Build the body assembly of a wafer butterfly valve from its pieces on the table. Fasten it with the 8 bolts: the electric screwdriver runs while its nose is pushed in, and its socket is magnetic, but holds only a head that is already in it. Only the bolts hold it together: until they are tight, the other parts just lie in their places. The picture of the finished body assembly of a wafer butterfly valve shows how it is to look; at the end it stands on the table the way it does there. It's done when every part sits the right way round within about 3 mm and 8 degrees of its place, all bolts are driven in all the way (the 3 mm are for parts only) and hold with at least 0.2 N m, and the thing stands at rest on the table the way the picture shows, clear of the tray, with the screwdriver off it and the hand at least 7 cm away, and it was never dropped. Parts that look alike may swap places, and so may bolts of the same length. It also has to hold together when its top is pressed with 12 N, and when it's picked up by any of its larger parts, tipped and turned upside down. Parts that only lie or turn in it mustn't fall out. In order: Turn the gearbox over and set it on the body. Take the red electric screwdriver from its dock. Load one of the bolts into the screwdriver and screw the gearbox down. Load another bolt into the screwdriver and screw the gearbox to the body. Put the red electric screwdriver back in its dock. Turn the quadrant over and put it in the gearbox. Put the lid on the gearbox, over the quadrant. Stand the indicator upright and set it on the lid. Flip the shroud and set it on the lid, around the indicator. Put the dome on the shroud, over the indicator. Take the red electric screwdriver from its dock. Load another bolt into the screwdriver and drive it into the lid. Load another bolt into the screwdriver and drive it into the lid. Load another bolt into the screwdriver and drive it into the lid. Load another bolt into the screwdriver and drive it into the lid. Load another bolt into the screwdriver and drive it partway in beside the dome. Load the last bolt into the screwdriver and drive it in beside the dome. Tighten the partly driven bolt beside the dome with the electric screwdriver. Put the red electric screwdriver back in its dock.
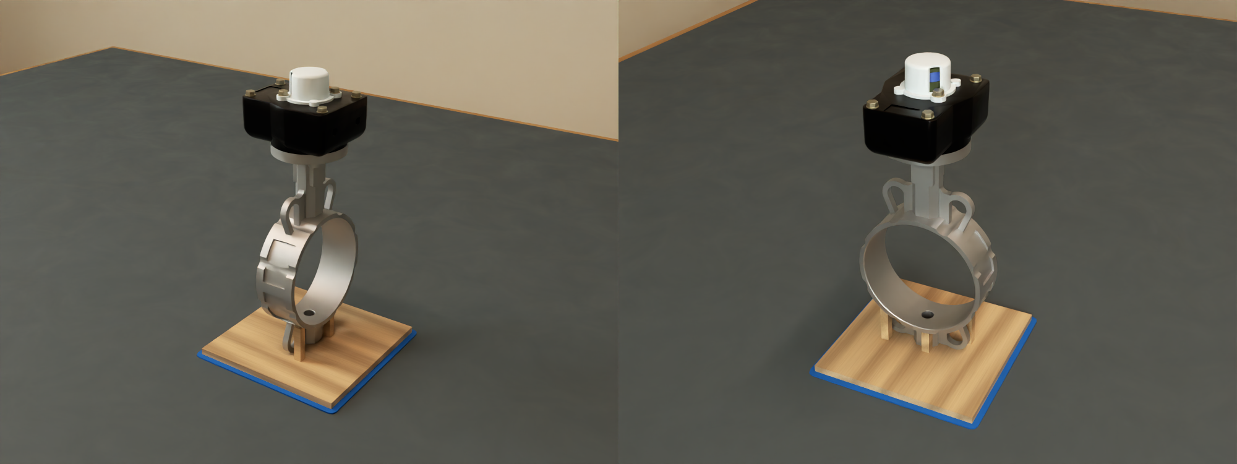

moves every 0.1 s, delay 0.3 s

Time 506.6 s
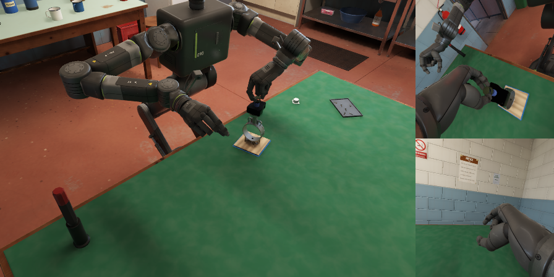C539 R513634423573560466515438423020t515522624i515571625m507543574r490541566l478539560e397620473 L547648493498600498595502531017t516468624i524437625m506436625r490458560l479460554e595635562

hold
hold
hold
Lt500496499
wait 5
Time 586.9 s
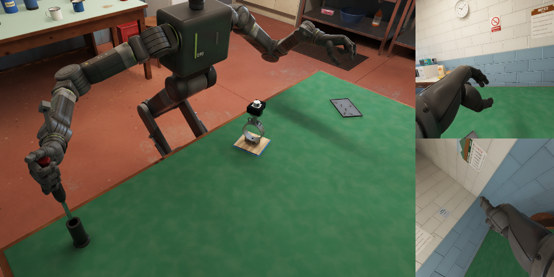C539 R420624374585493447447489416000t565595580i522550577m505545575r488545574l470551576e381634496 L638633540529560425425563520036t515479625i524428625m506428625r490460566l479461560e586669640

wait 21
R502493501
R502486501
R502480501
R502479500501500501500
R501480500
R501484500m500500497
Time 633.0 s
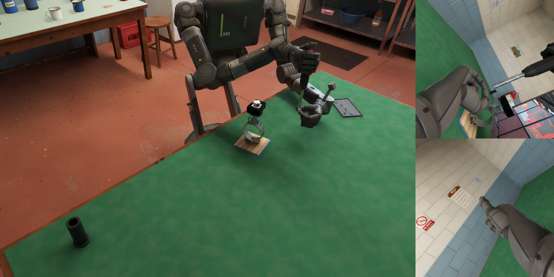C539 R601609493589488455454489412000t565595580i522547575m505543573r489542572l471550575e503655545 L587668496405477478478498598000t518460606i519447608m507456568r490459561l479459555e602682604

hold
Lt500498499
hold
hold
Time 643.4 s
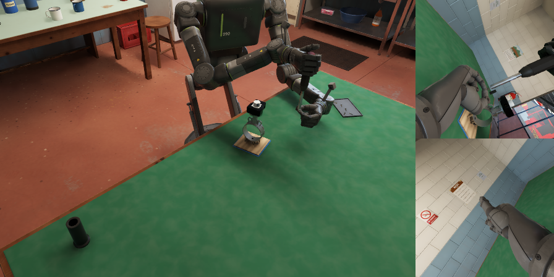C539 R603611493591491460459488410000t565595580i522547575m505543573r489542572l471550575e500655544 L588668497405477478478498598000t518460606i519447608m507456568r490459561l479460555e602682604

hold
hold
hold
hold
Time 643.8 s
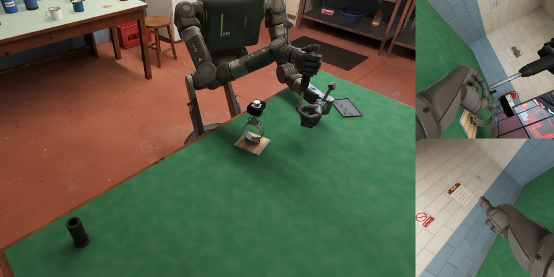C539 R603611492590491457456487411000t565595580i522547575m505543573r489542572l471550575e503655545 L588668496405477478478498598000t518460606i519447608m507456568r490459561l479459555e602682604

hold
hold
hold
hold
hold
hold
hold
R499498501
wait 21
R499499502
R500500502
R500501502
R499501501
R498501501
R498500501
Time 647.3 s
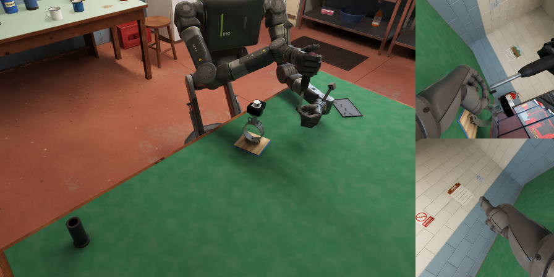C539 R603611493590491457456487411000t565595580i522547575m505543573r489542572l471550575e503655545 L587668497405477478478498598000t518460606i519447608m507456568r490459561l479459555e602682604

R499499501
hold
hold
R499499502
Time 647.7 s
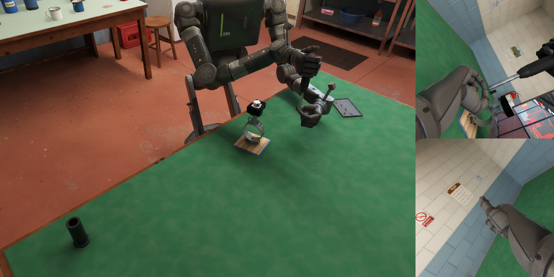C539 R603612493590491457456487411000t565595580i522547575m505543573r489542572l471550575e502656545 L588668496405477478478498598000t518460606i519447608m507456568r490459561l479459555e602682604

R498499502
hold
R498499500i500500497
hold
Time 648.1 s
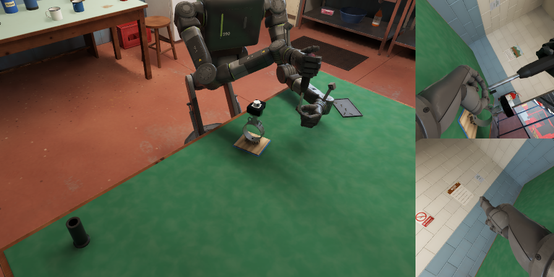C539 R603613493590491457456487411000t565595580i522547575m505543573r489542572l471550575e503656545 L588668496405477478478498598000t518460606i519447608m507456568r490459561l479459555e602682604

R499499499
hold
R499498501m500501496 Li500502500
R499499502
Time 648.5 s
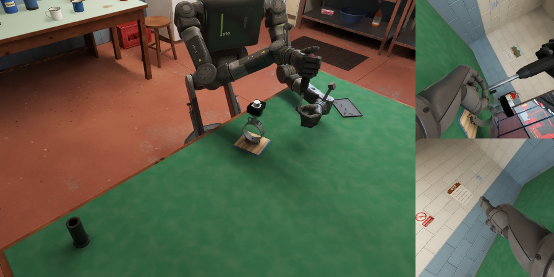C539 R603613493590491457456487411000t565595580i522547575m505543573r489542572l471550575e502656545 L587668497405477478478498598000t518460606i519447608m507456568r490459561l479460555e602682604

Rr500500497
Rm500501496
R499499501
R499498501
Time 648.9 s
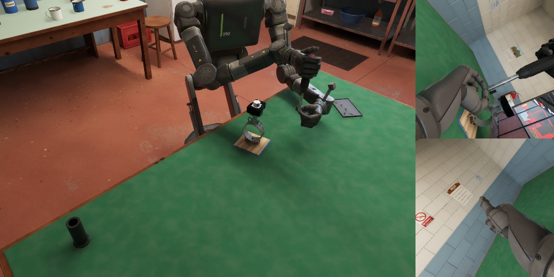C539 R603613493590491457456488411000t565595580i522547575m505543572r489542572l471550575e502656545 L588668496405477478478498598000t518460606i519447609m507456568r490459561l479460555e602682604

R499496501
R498494501m500501496e500495496
R498491501
R499491501
hold
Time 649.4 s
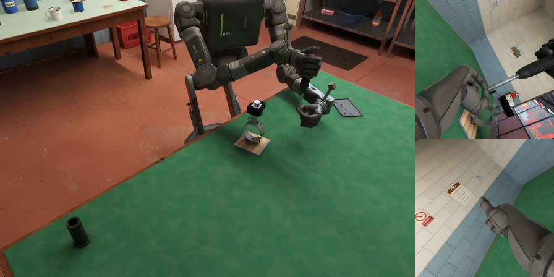C539 R603613493590492457456487411000t565595580i522546575m505542572r489541571l471550575e503656545 L588668497405477478478498598000t518460606i519447609m507456568r490459561l479459555e602682604

L499499501t500499500i501502498
Rl500499499
hold
Li500502499
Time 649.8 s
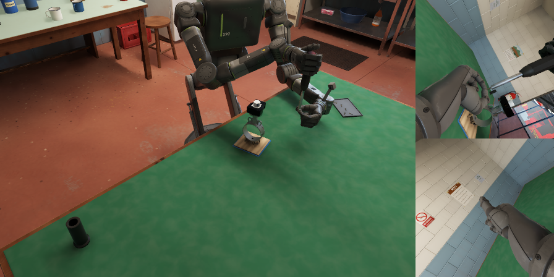C539 R603611493590491457456487411000t565595580i522546575m505542572r489541571l471550575e503655544 L587668496405477478478498598000t518459605i519448609m507456568r490459561l479459555e602682604

hold
Rm500501496
L499498501
hold
Ri500500497
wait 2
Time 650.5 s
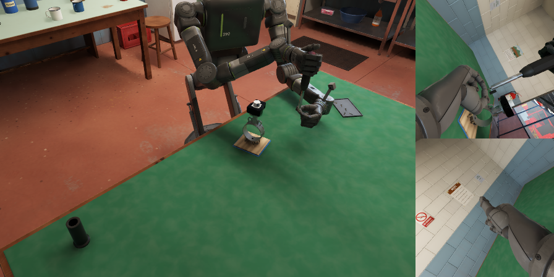C539 R603611493590491457456487411000t565595580i522546575m505542572r489541571l471549574e503655544 L588668497405477478478498598000t518459605i519448608m507456568r490459561l479459555e602682604

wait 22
Rm500501496
hold
hold
hold
hold
hold
hold
hold
hold
hold
hold
hold
hold
hold
hold
Lt500501500i500499499m500501501r500500501l500501501
Lt499505501i499494500m499500502r500501503l500500502
Lt500507501i499492500r500502503l499500503
Lt500506501i499493500m500500502r500501503
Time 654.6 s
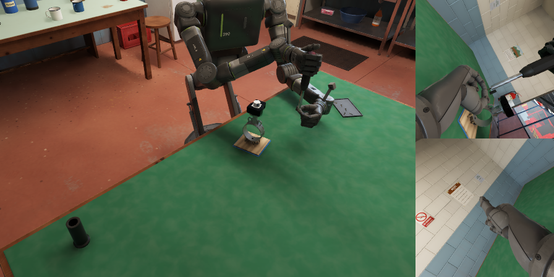C539 R603611493590491457456488411000t565595580i522546575m505542572r489541571l471549574e503655544 L588668497405477478478498598000t518459605i519448608m507456568r490459561l479459555e602682604

Lm500500502
Lm500500502r500499502l501501502
R498498501 Lm500500502
R498497501 Lm500500502
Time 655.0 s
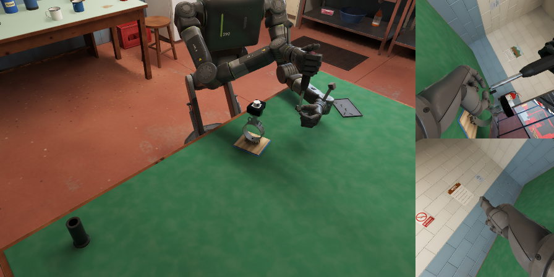C539 R603611493590491457456487411000t565595580i522546575m505542572r489541571l471549574e503655544 L588668497405477478478498598002t518465606i518441608m506456571r490461564l478460558e602682604

R498490501
R498481501
R494470501e501485492 Lm500500501
R486464500500499501500
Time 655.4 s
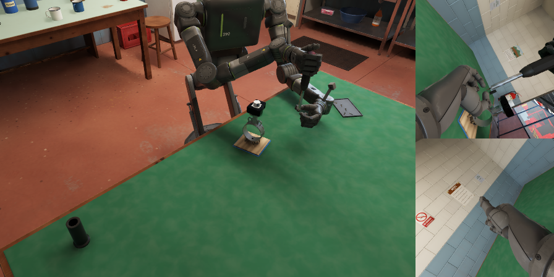C539 R603611493590491457456487411000t565595580i522546575m505542572r489541571l471549574e503655544 L588668497405477478478498598003t518466606i518440608m506456573r490460566l479461559e602682604

R470466497501498501500e479486486
R456474495501496501500
R447484494500495500500e452499487
R445491495500495500500
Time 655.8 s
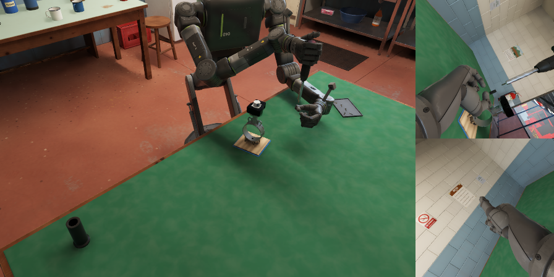C539 R600599493590492458457487411000t565595580i522546575m505542572r489541571l471549574e503650542 L588668497405477478478498598004t518467606i518440608m506456574r490460566l479461559e602682604

R445495495500495501500e443502494
R446497496501494501500
R450499497501495501500e445500501
R456501498500496500500e451499504
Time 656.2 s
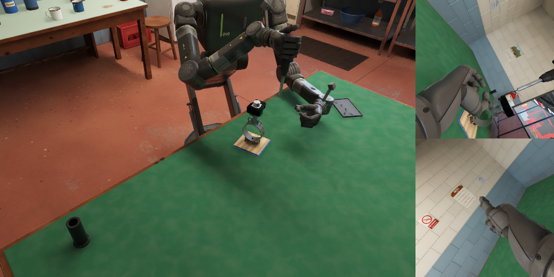C539 R579594490593492463462488408000t565595580i522546575m505542572r489541571l471549574e486649537 L587668496405477478478498598004t518467606i518440608m506456574r490460566l479461559e602682604

R466505498500497501500
R475509498
R487510499500499501500
R495508500
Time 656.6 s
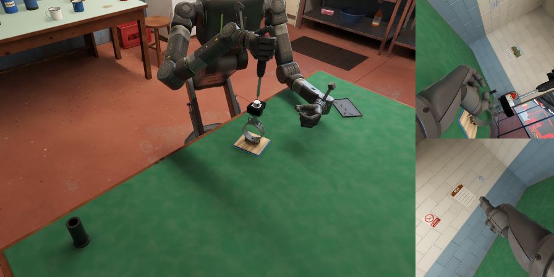C539 R560594488595492469468489406000t565595580i522546575m505542572r489541571l471549574e464650537 L587668496405477478478498598004t518467606i518440608m506456574r490460566l479461559e602682604

R500505501
R501504501
R501502501500500500500 L500499501
R500500501
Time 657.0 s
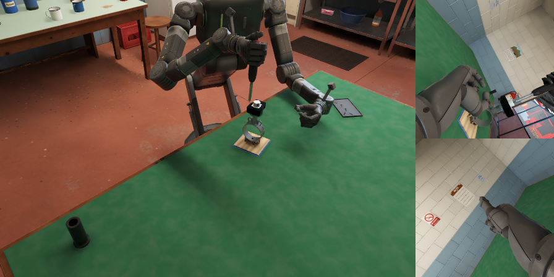C539 R555599487595493470470489405000t565595580i522546575m505542572r489541571l471549574e456652540 L587668496405477478478498598004t518467606i518440608m506456574r490460566l479461559e602682604

hold
hold
hold
hold
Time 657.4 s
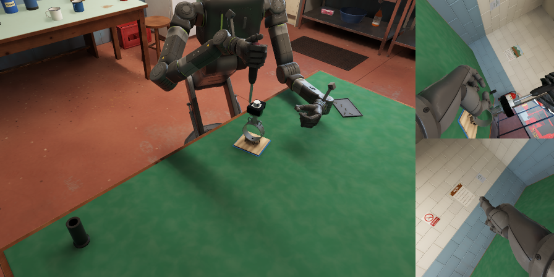C539 R555600487595492470470489405000t565595580i522546575m505542572r489541571l471549574e456653540 L587668496405477478478498598004t518467606i518440608m506456574r490460566l479461559e602682604

hold
hold
hold
hold
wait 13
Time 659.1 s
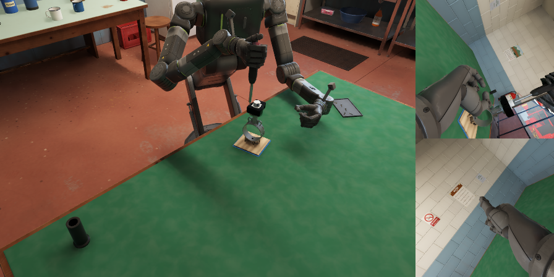C539 R555600487595492470470489405000t565595580i522546575m505542572r489541571l471549574e456653540 L587668496405477478478498598004t518467606i518440608m506456574r490460566l479461559e602682604

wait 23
R500499503
R499499504
R499501504
R499502502
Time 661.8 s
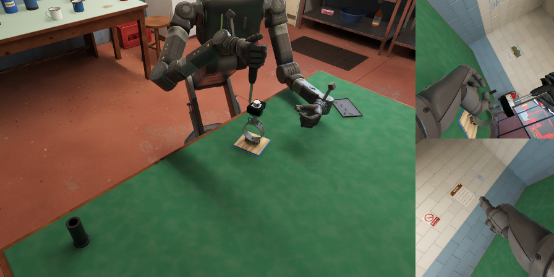C539 R555600487595492470470489405000t565595580i522546575m505542572r489541571l471549574e456653540 L587668496405477478478498598004t518467606i518440608m506456574r490460566l479461559e602682604

R500503502e497500501
R500503501
hold
R501501501
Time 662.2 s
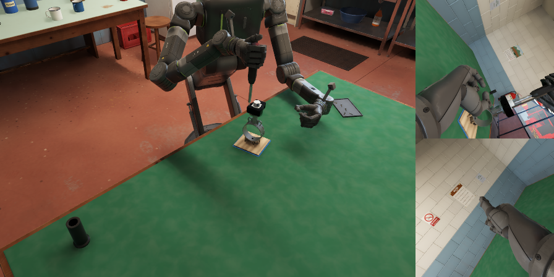C539 R554601488595492470469489405000t565595580i522546575m505542572r489541571l471549574e455654541 L587668496405477478478498598004t518467606i518440608m506456574r490460566l479461559e602682604

hold
hold
R499499501
hold
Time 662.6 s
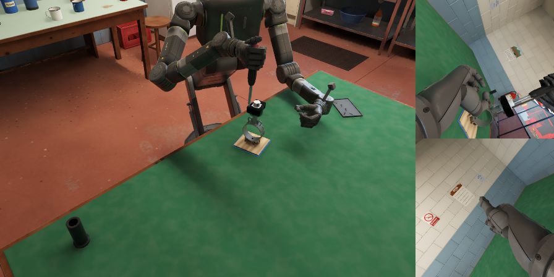C539 R554602488595492470470489405000t565595580i522546575m505542572r489541571l471549574e455654541 L587668496405477478478498598004t518467606i518440608m506456574r490460566l479461559e602682604

R500499501
R501499502
R500499503
hold
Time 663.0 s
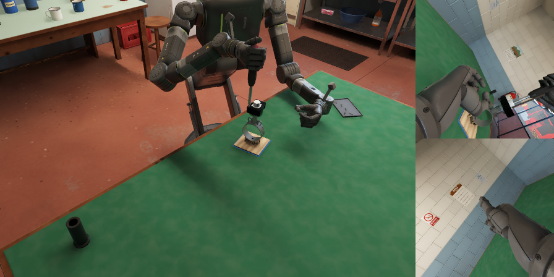C539 R554602488595492470470489405000t565595580i522546575m505542572r489541571l471549574e455655542 L587668496405477478478498598004t518467606i518440608m506456574r490460566l479461559e602682604

hold
R499498500
R500499500
hold
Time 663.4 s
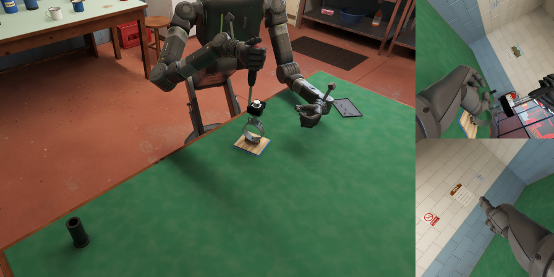C539 R554603488595492470470489405000t565595580i522546575m505542572r489541571l471549574e455655542 L587668496405477478478498598004t518467606i518440608m506456574r490460566l479461559e602682604

R501499502
hold
R501500502
hold
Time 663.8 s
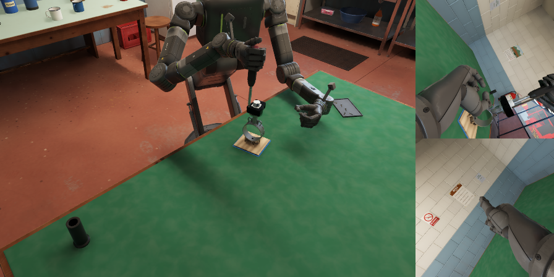C539 R554603488595492470470489405000t565595580i522546575m505542572r489541571l471549574e455655542 L587668496405477478478498598004t518467606i518440608m506456574r490460566l479461559e602682604

R500501501
hold
R500500501
R500500502
hold
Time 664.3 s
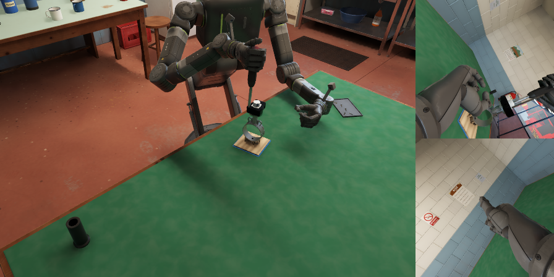C539 R554604488595492470470489405000t565595580i522546575m505542572r489541571l471549574e455655542 L587668496405477478478498598004t518467606i518440608m506456574r490460566l479461559e602682604

hold
R500499501
R500500501
hold
R500501501
R500498501
hold
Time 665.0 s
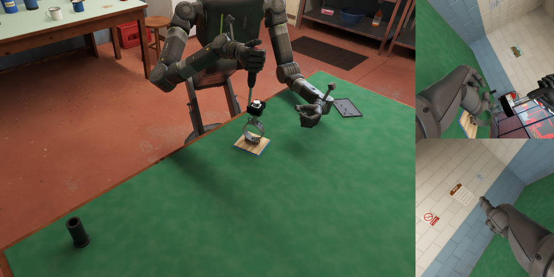C539 R554604488595492470470489405000t565595580i522546575m505542572r489541571l471549574e455656542 L587668496405477478478498598004t518467606i518440608m506456574r490460566l479461559e602682604

hold
hold
hold
hold
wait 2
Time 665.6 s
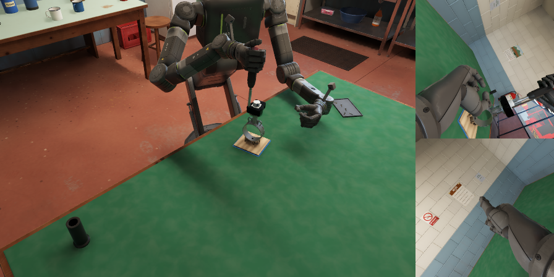C539 R554604488595492470470489405000t565595580i522546575m505542572r489541571l471549574e455656542 L587668496405477478478498598004t518467606i518440608m506456574r490460566l479461559e602682604

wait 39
R501497501
hold
R502496502
R502497502
hold
hold
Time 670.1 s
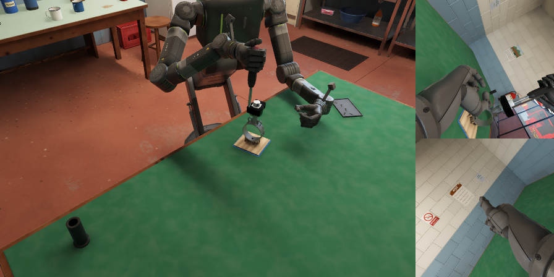C539 R554604488595492470470489405000t565595580i522546575m505542572r489541571l471549574e455656542 L587668496405477478478498598004t518467606i518440608m506456574r490460566l479461559e602682604

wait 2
R500499501
R500500501
hold
R500500502
hold
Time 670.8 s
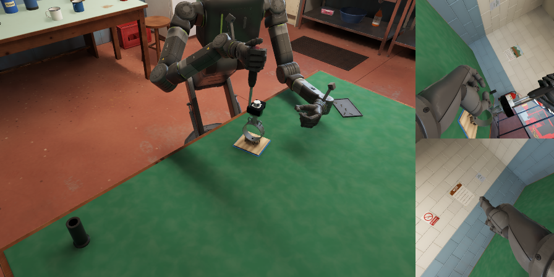C539 R555604488595492470470489405000t565595580i522546575m505542572r489541571l471549574e455656542 L587668496405477478478498598004t518467606i518440608m506456574r490460566l479461559e602682604

R500500502
hold
R500500501
hold
